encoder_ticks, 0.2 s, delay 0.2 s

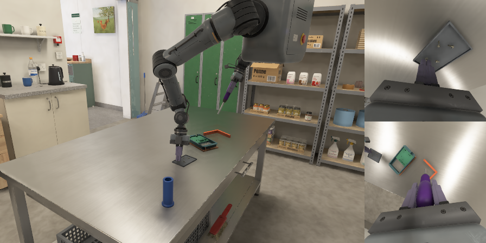R joints 99 86 -121 126 -48 -6 -95, 380 -332 310, 25 31 -92, 63 -77 -9, 34. L joints 60 21 -120 77 -61 -19 -89, 336 214 25, -13 24 -96, -87 -50 0, 2. Torso joints 594. Base. Camera -387 1042 561, 62 -73 -29, -76 -65 3
3171,3024,670,3477,1505,1980,972,34,2731,2285,680,2920,1355,1830,1034,2,594,0,0,2048

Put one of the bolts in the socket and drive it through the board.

3106,2931,674,3522,1562,1943,1182,24,2777,2341,696,3036,1337,1819,1043,0,594,0,0,2048
